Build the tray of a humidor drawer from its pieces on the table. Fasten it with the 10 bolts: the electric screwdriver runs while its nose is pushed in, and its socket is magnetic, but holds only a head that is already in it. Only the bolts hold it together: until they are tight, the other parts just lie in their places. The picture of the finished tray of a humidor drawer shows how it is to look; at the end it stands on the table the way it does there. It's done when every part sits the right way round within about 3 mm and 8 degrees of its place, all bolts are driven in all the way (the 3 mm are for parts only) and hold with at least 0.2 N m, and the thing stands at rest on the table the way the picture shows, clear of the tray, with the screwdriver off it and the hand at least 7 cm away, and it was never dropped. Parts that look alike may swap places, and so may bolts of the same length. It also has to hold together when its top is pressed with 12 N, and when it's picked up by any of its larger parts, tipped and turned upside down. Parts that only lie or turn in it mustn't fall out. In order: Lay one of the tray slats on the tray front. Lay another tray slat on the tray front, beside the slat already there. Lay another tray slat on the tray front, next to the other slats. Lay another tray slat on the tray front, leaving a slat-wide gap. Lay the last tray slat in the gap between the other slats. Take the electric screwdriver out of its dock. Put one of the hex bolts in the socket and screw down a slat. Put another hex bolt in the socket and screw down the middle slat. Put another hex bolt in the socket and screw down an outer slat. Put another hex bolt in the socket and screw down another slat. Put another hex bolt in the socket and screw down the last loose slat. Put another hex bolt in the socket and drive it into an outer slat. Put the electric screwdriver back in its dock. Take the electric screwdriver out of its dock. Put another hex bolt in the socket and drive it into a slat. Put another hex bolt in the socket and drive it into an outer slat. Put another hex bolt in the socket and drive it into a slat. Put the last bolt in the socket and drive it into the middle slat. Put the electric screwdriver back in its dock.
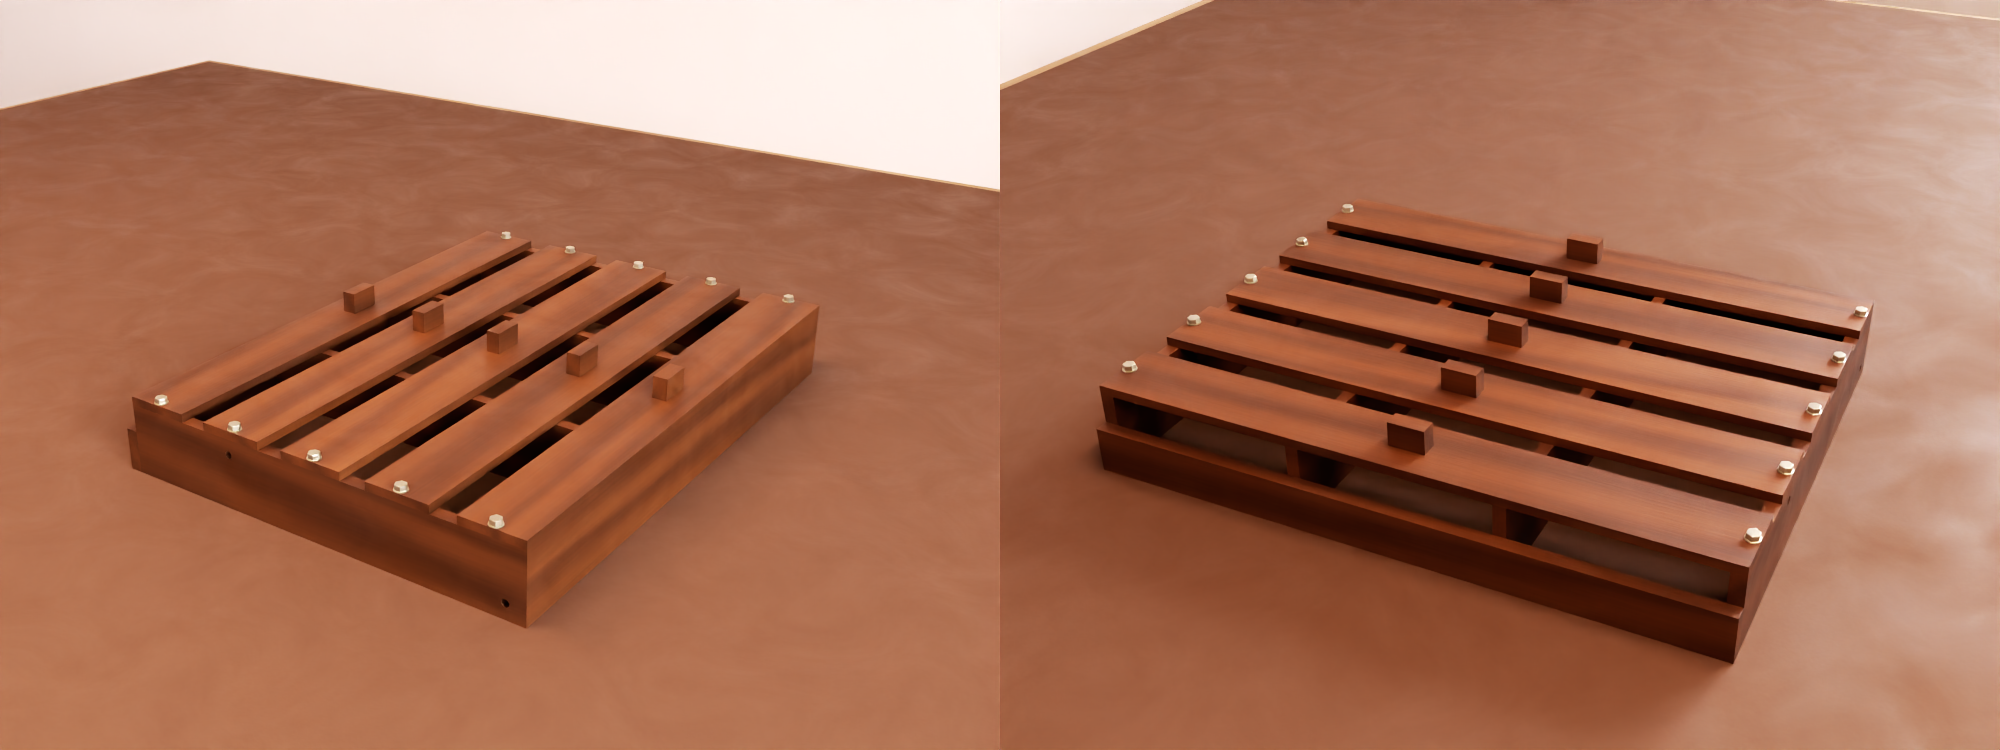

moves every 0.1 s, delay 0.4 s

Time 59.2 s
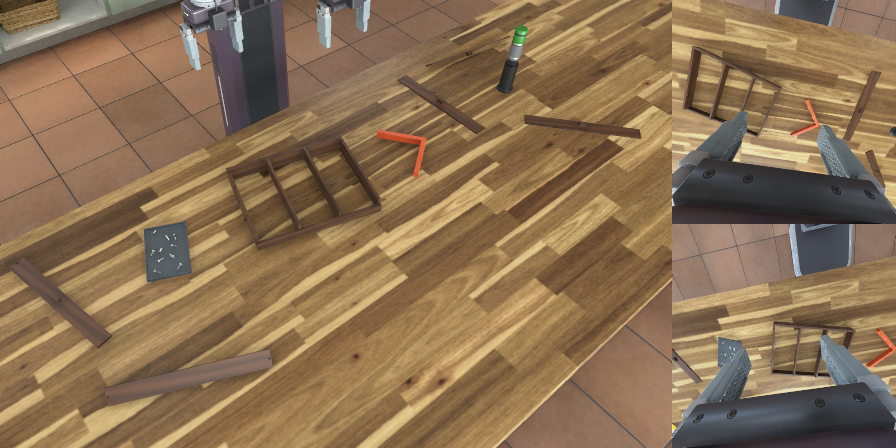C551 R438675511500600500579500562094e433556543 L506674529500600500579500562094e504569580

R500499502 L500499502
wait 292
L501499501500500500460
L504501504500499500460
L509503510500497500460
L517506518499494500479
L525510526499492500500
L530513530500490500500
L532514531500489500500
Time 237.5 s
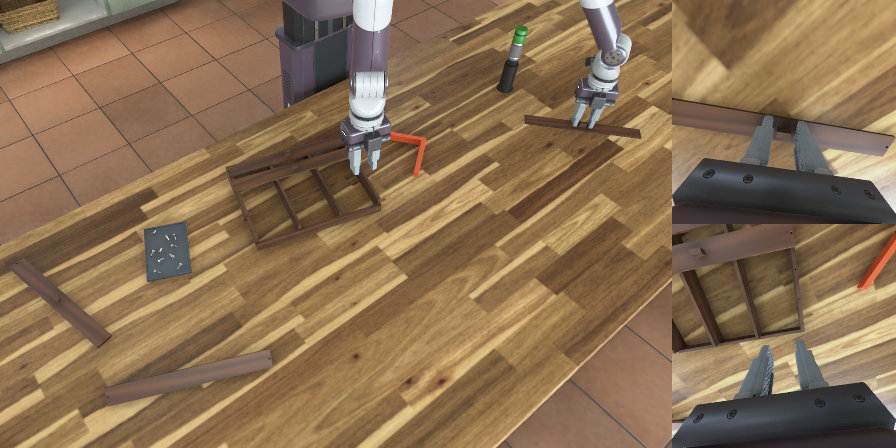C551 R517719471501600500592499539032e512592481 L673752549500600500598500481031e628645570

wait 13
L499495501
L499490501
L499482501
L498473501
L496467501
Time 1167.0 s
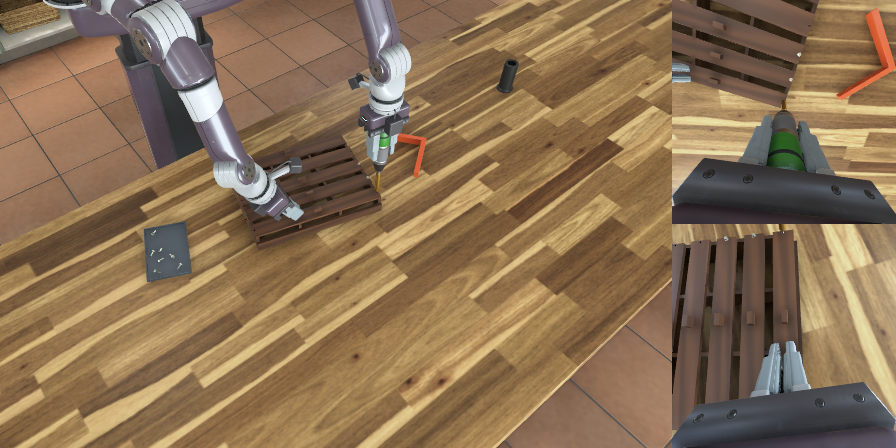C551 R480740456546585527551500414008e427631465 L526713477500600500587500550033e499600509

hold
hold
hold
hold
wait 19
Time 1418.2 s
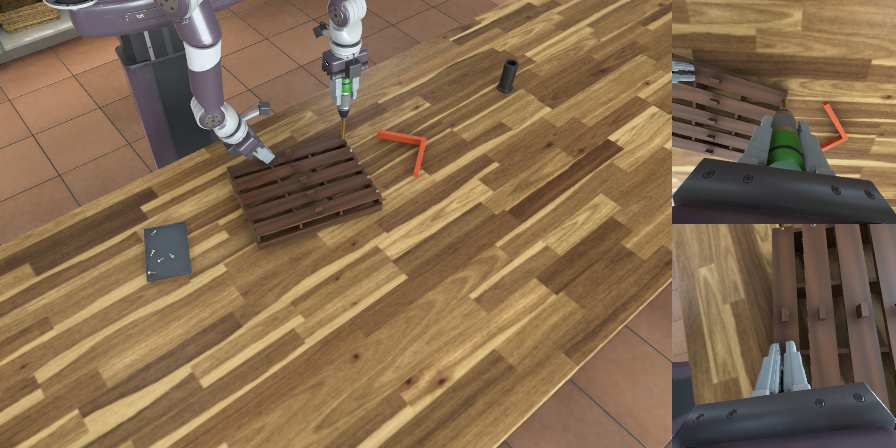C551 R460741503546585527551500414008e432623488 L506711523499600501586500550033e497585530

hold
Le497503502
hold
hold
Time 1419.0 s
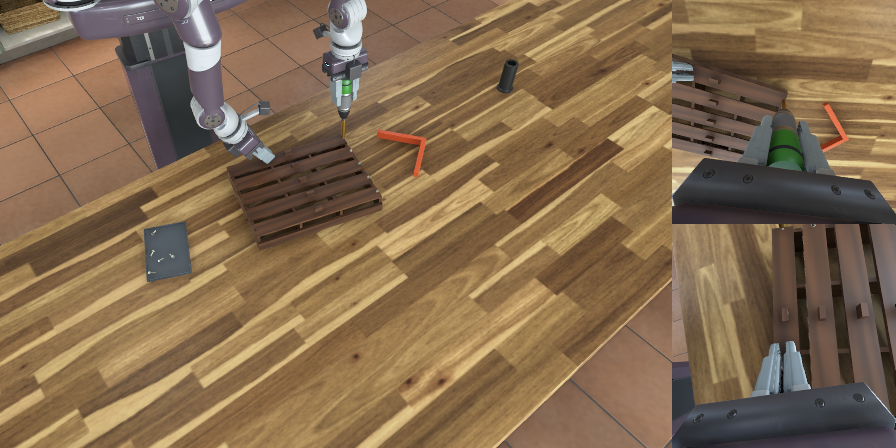C551 R460741503546585527551500414008e432623488 L507712523499600501586500550033e496586531

hold
hold
L498501500
hold
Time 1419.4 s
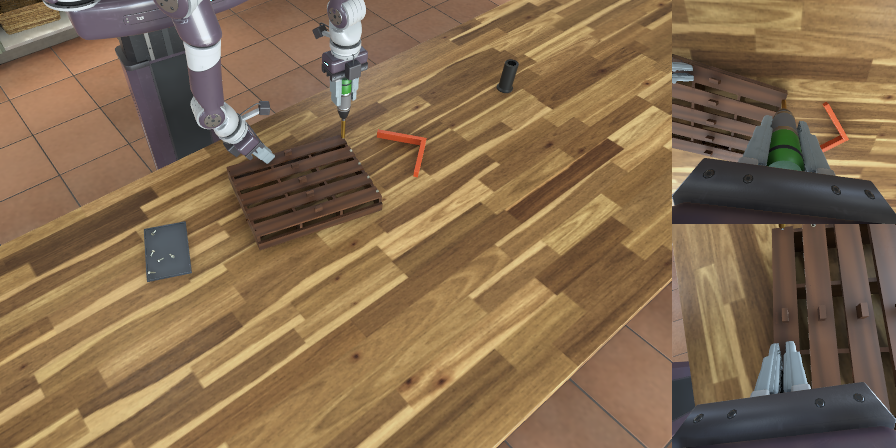C551 R460741503546585527551500414008e432623488 L506712523500600501586500550033e496586531

L498502500
hold
hold
hold
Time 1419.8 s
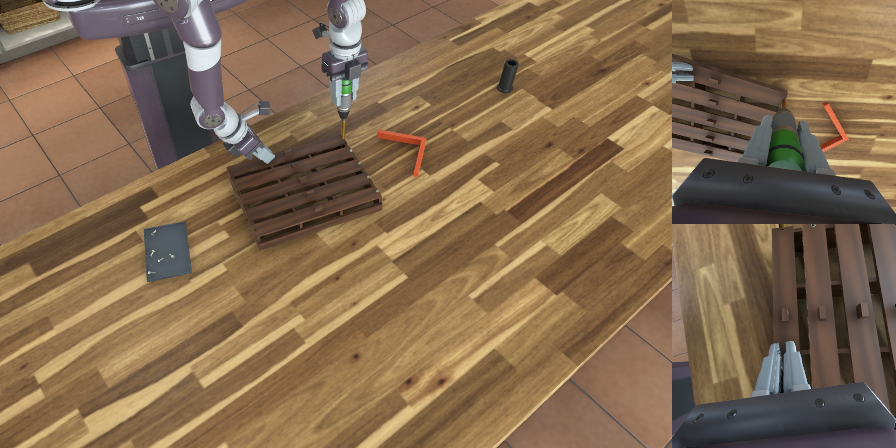C551 R460741503546585527551500414008e432623488 L506712523500600501586500550033e496586531

hold
hold
L499501501
hold
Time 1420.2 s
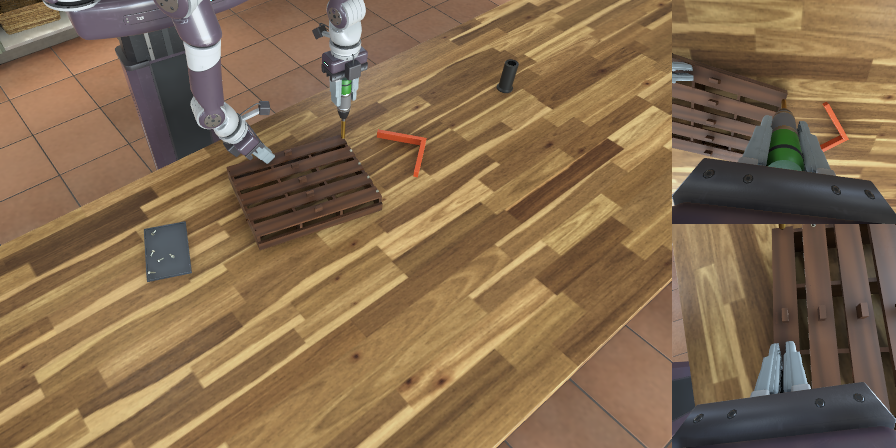C551 R460741503546585527551500414008e432623488 L506712523500600501586500550033e496586531

L499502500
hold
hold
hold
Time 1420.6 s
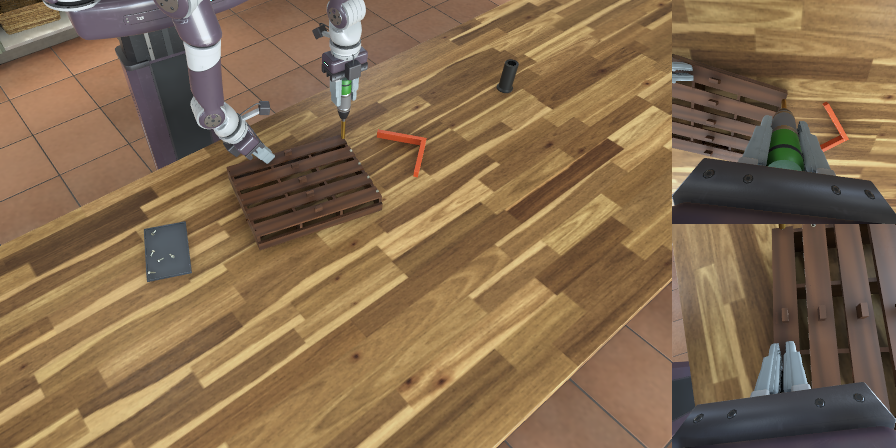C551 R460741503546585527551500414008e433623488 L506712523500600500586500550033e496586531

hold
hold
hold
L498502500
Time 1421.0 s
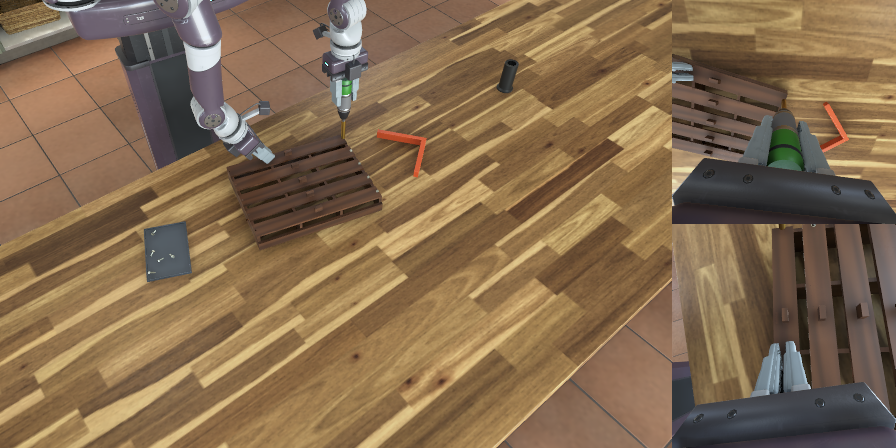C551 R460741503546585527551500414008e432623488 L507712523500600501586500550033e496587531

hold
hold
hold
hold
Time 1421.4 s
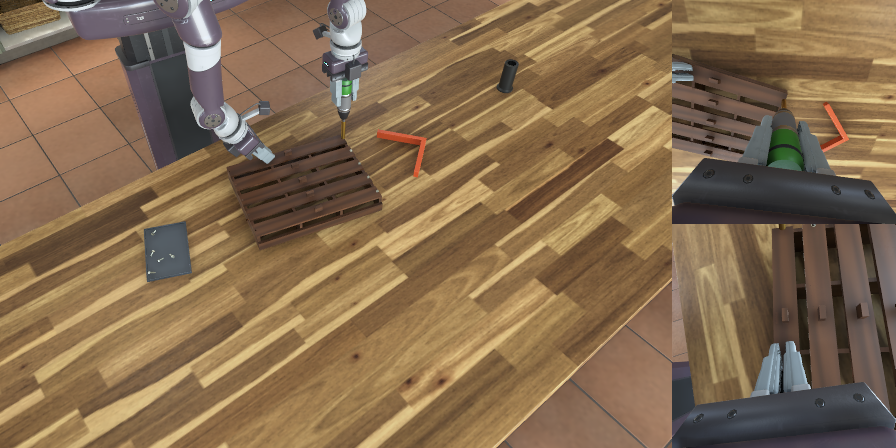C551 R460741503546585527551500414008e432623488 L507712523500600501586500550033e496587531

hold
L499502500
hold
hold
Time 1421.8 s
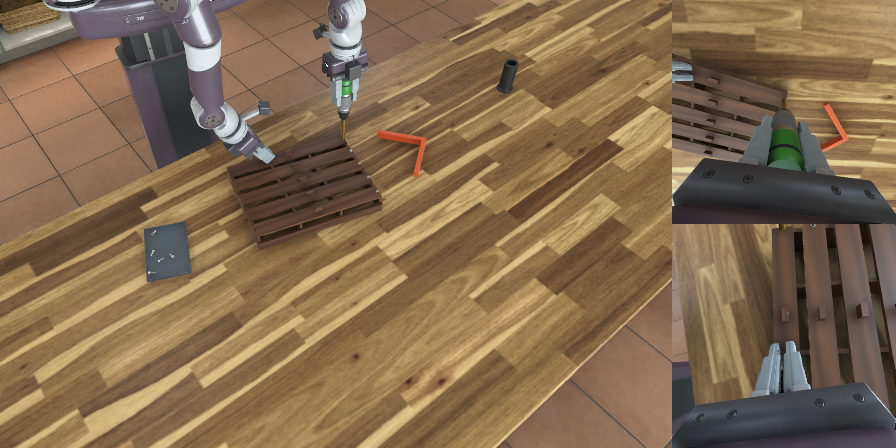C551 R460741503546585527551500414008e432623488 L507713523500600501586500550033e496587530

hold
hold
hold
L498502500
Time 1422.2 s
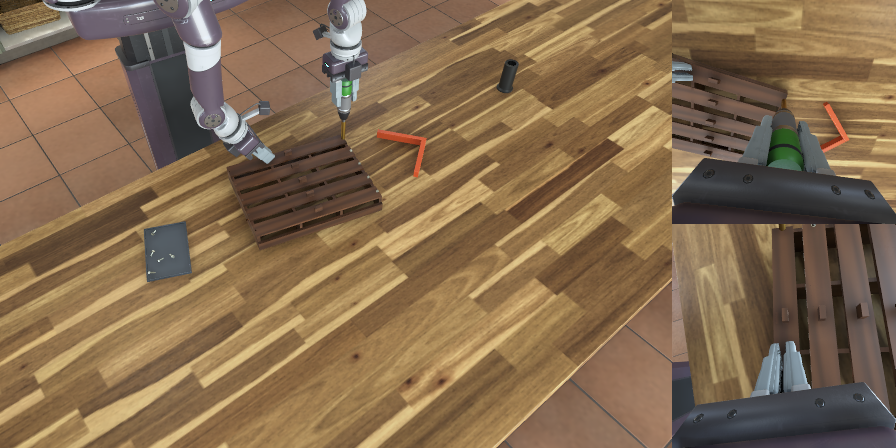C551 R460741503546585527551500414008e432623488 L507713523500600500586500550033e496587530

hold
hold
R499500500500500500500 L499498500
hold
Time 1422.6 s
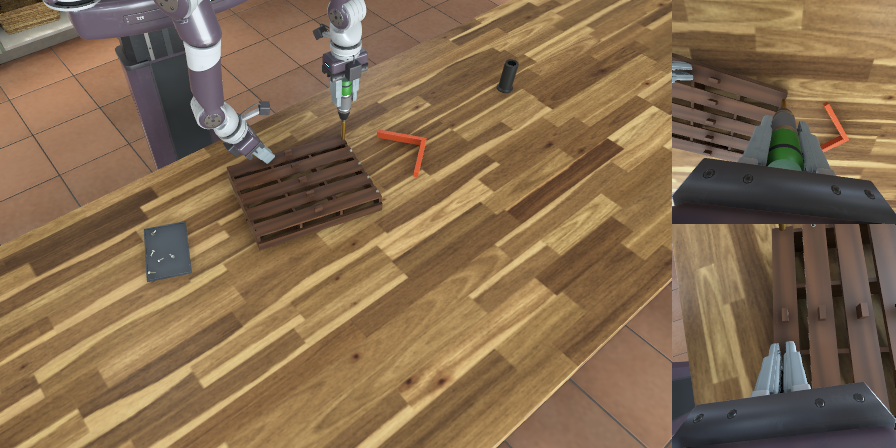C551 R460741503546585527551500414008e432623488 L507713523500600500586500551034e496587531

hold
hold
hold
L498501501
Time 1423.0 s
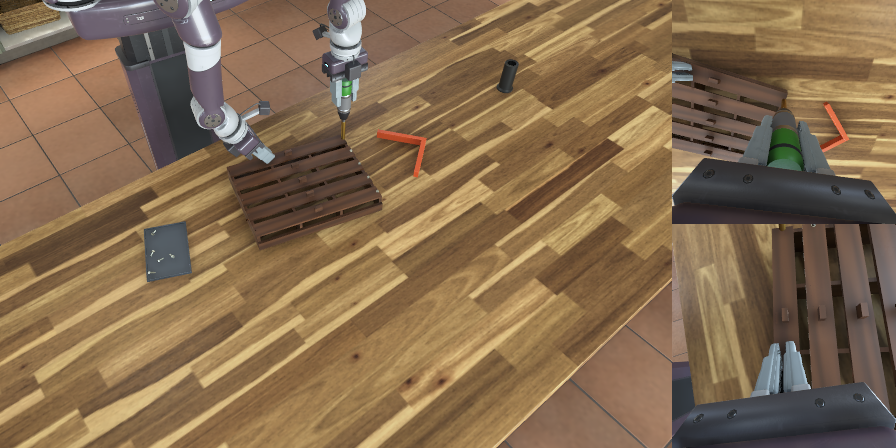C551 R460741503546585527551500414008e432623488 L507712523500600501586500550033e496586531

hold
hold
hold
hold
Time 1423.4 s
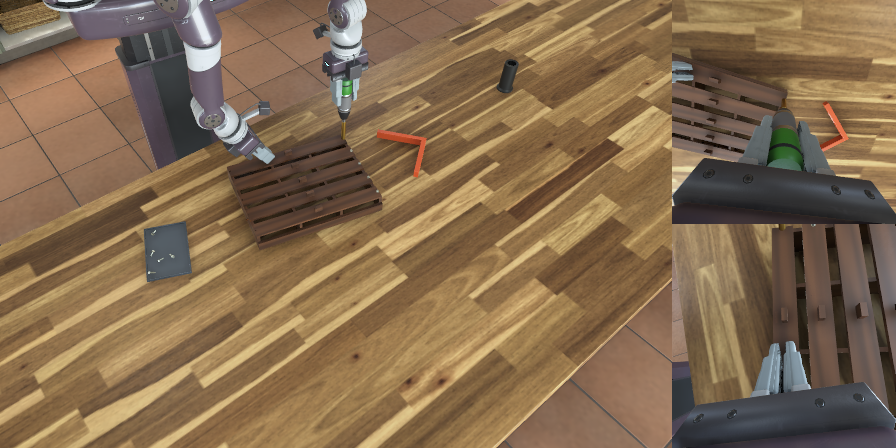C551 R460741503546585527551500414008e432623488 L507712523500600501586500550033e496586531

hold
hold
hold
hold
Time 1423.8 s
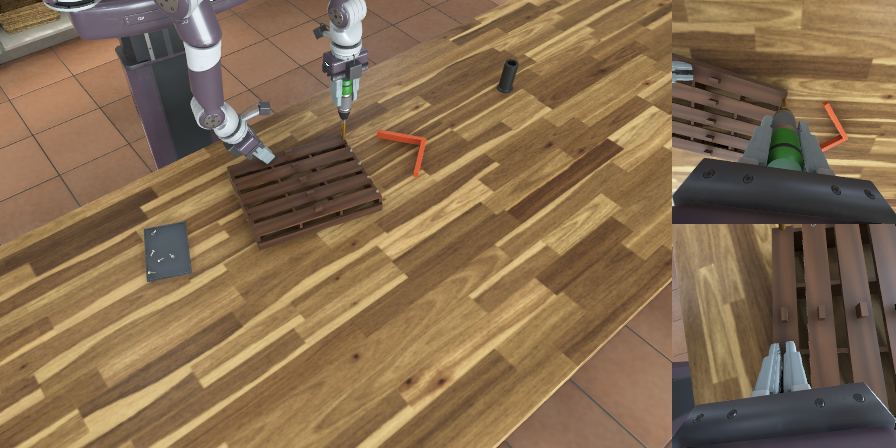C551 R460741503546585527551500414008e432623488 L507712523500600500586500550033e496586531

L498501501
hold
L498500501
R498502500
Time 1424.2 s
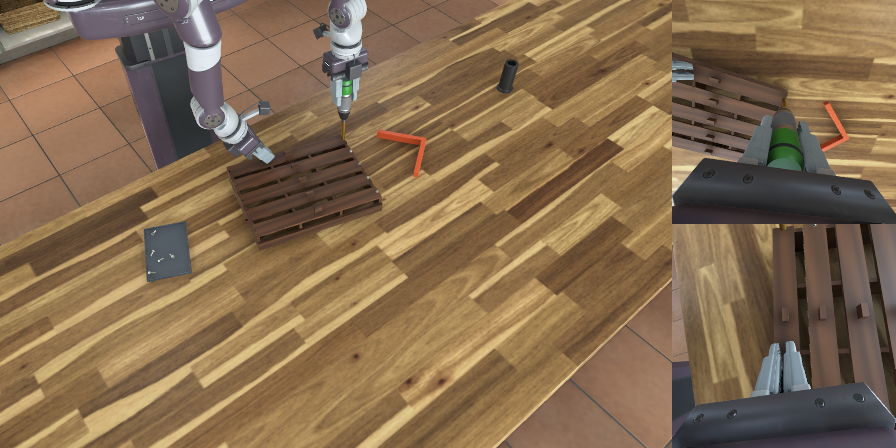C551 R460741503546585527551500414008e432623488 L507712522500600500586500550033e496586531

R498503499 L498499501
hold
L498500501
hold
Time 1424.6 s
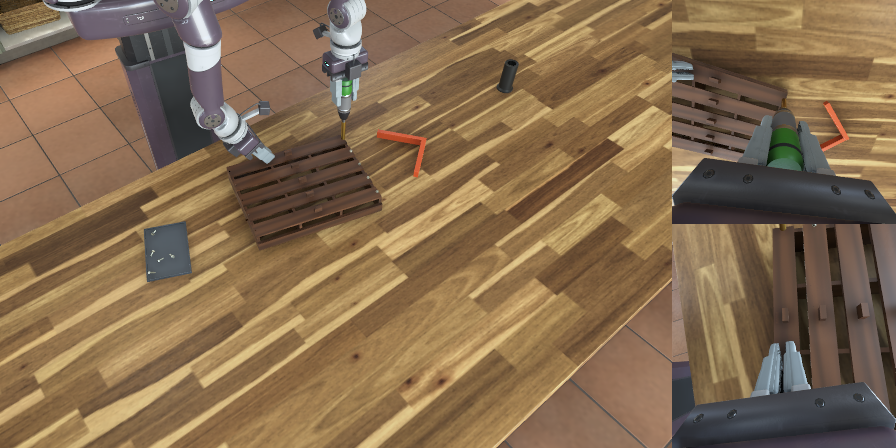C551 R460741503546585527551500414008e432623488 L507712522500600500586500550033e496586531

hold
hold
hold
hold
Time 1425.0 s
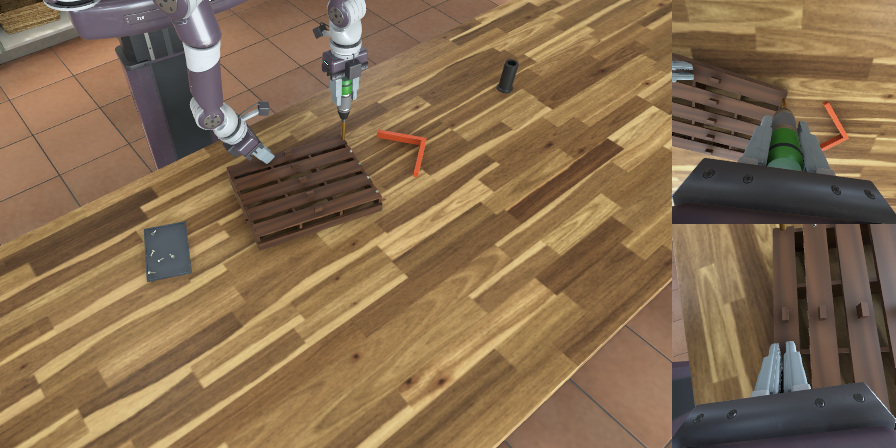C551 R460741503546584527551500414008e432623487 L507712523500600500586500550033e496586531

hold
hold
hold
hold
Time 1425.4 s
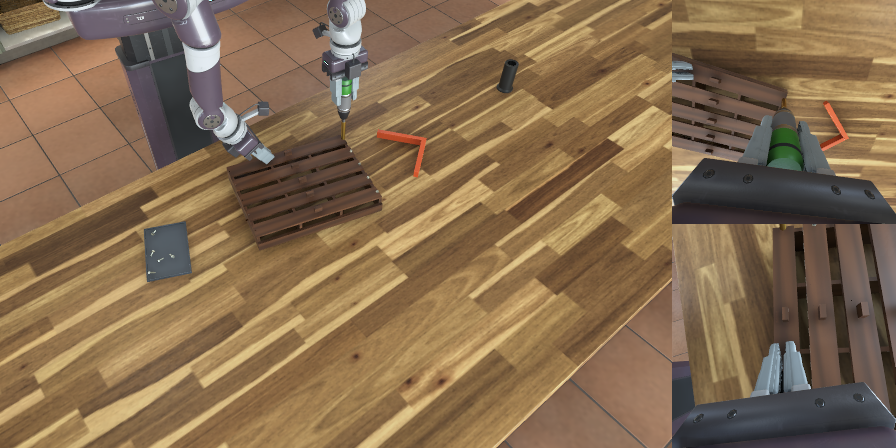C551 R460741503546584527551500414008e432623487 L507712523500600500586500550033e496586531

hold
hold
hold
hold
L498499501
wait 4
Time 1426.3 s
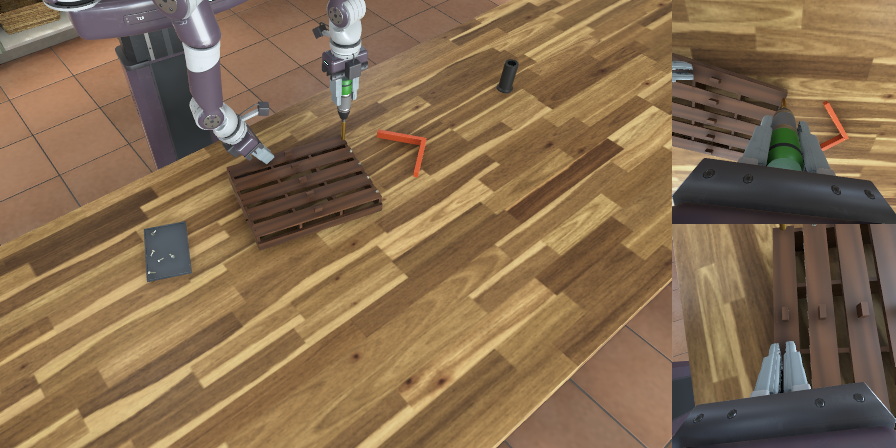C551 R460741503546584527551500414008e432623487 L507712523500600500586500550033e496586531

hold
hold
hold
hold
hold
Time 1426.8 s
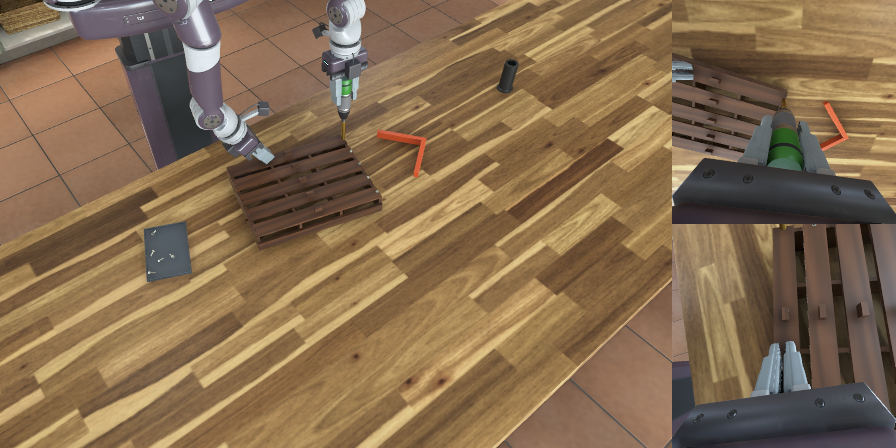C551 R460741503546584527551500414008e432623487 L506712523500600500586500550033e496586531

hold
hold
hold
hold
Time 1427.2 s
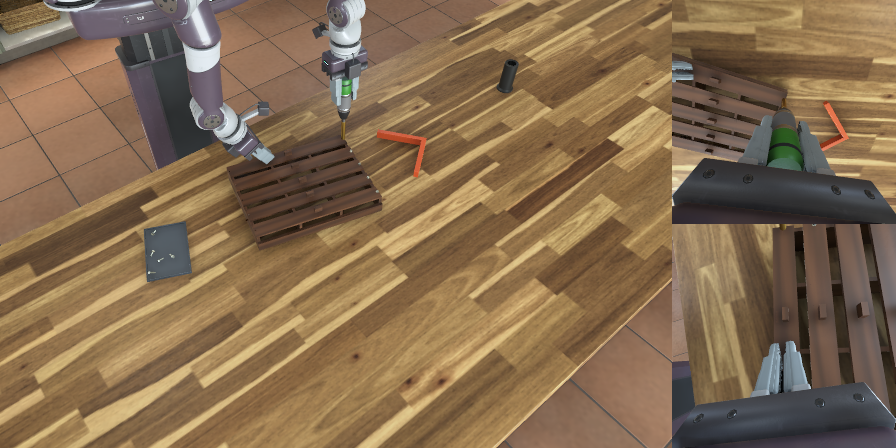C551 R460741503546584527551500414008e432623487 L506712523500600500586500550033e496586531

hold
hold
hold
hold
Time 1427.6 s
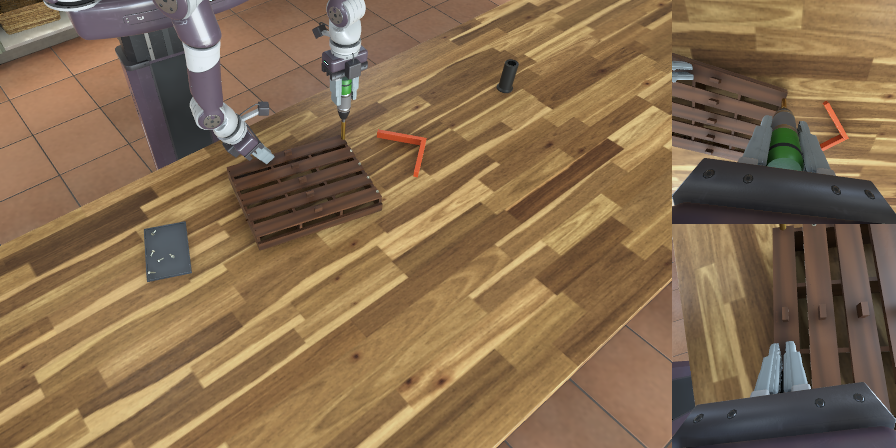C551 R460741503546585527551500414008e432623487 L506712523500600500586500550033e496586531

hold
hold
hold
hold
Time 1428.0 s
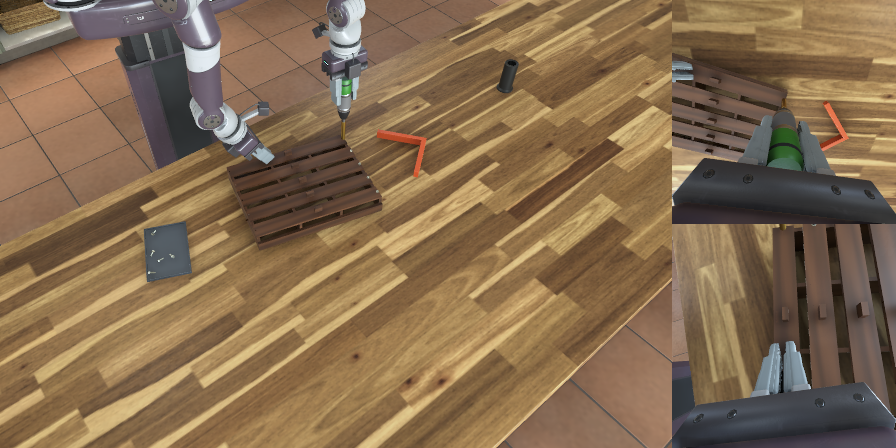C551 R460741503546584527551500414008e432623487 L506712523500600500586500550033e496586531

hold
hold
hold
hold
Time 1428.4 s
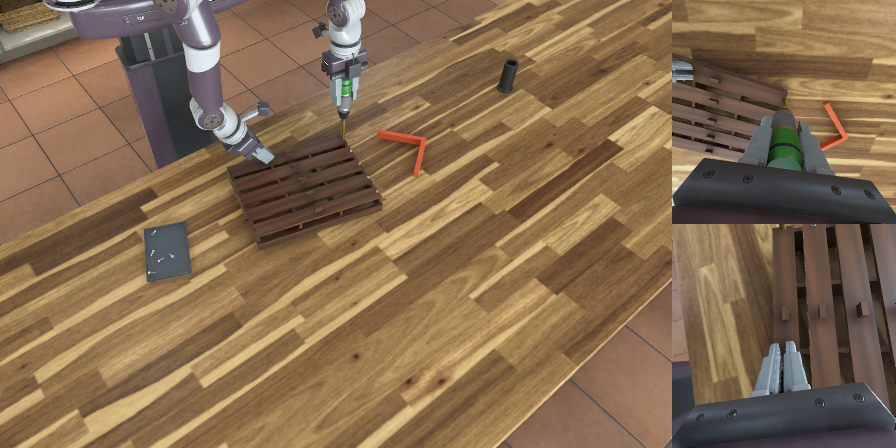C551 R460741503546584527551500414008e432623487 L506712523500600500586500550033e496586531

hold
hold
hold
hold
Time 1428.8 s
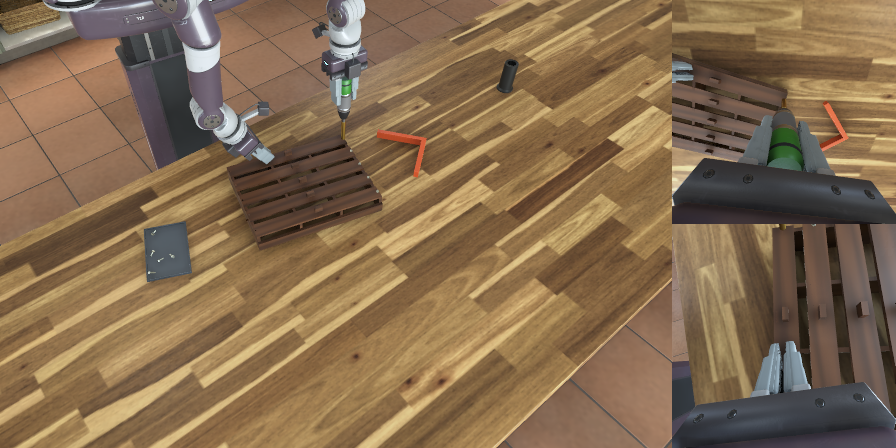C551 R460741503546584527551500414008e432623487 L506712523500600500586500550033e496586531

hold
hold
hold
hold
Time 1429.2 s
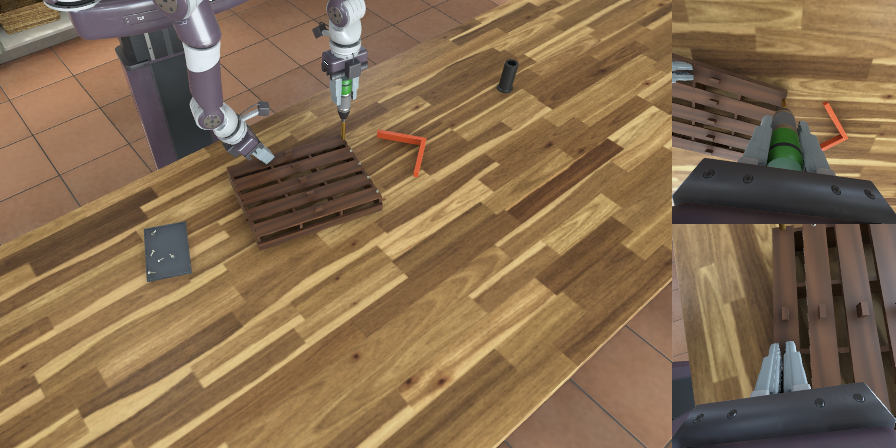C551 R460741503546584527551500414008e432623487 L506712523500600500586500550033e496586531

hold
hold
hold
hold
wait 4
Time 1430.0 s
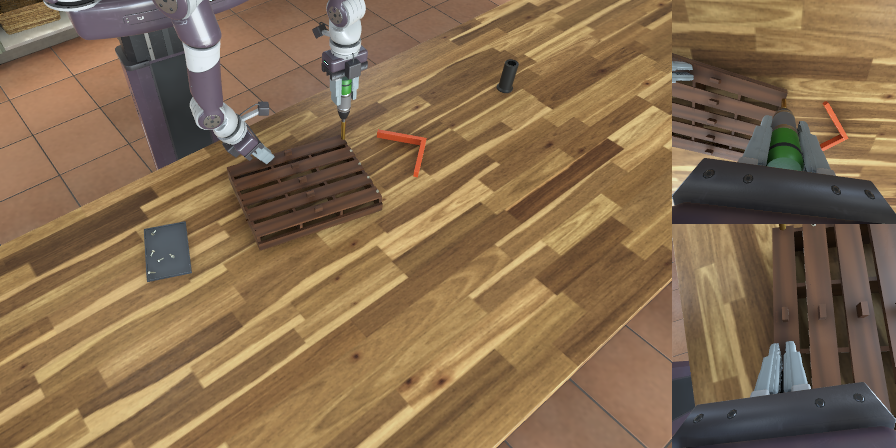C551 R460741503546584527551500414008e432623487 L506712523500600500586500550033e496586531

hold
hold
hold
hold
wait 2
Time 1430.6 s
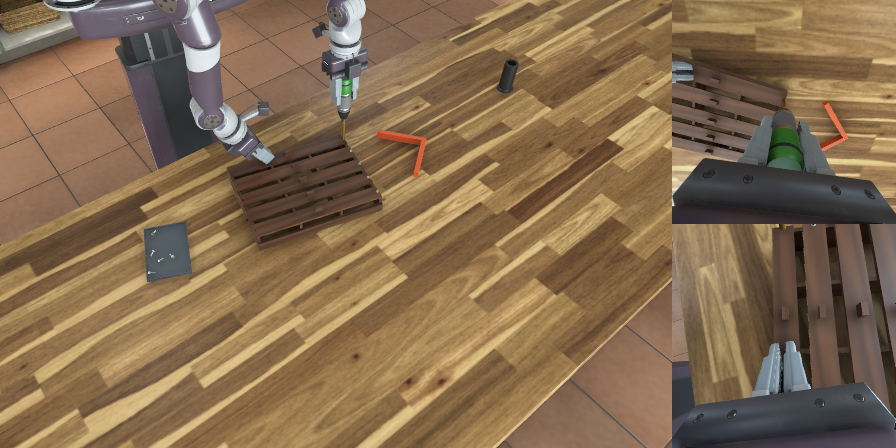C551 R460741503546584527551500414008e432623487 L506712523500600500586500550033e496586531

hold
hold
hold
hold
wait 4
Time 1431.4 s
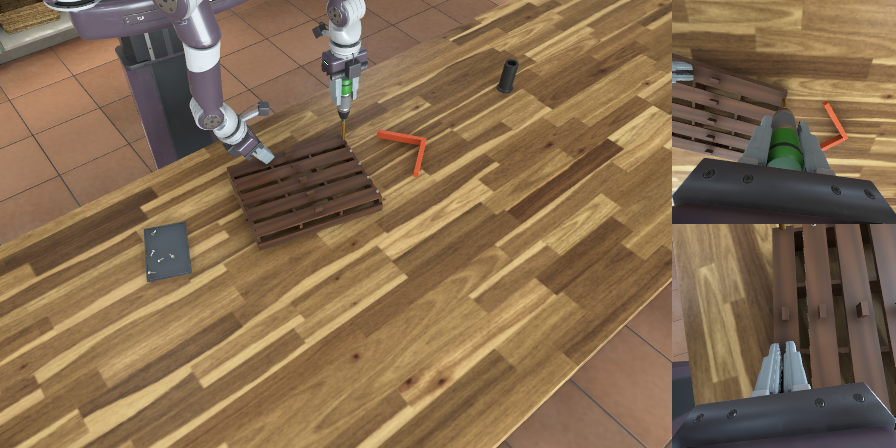C551 R460741503546584527551500414008e432623487 L506712523500600500586500550033e496586531

hold
hold
hold
hold
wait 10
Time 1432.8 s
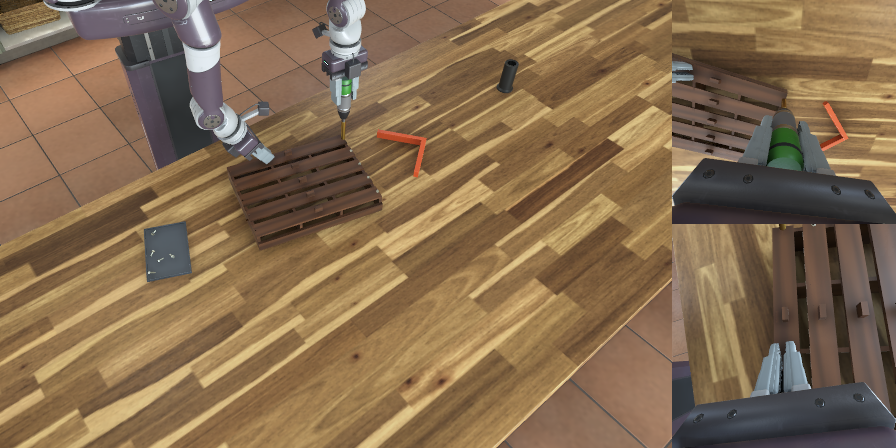C551 R460741503546584527551500414008e432623487 L506712523500600500586500550033e496586531

hold
hold
hold
hold
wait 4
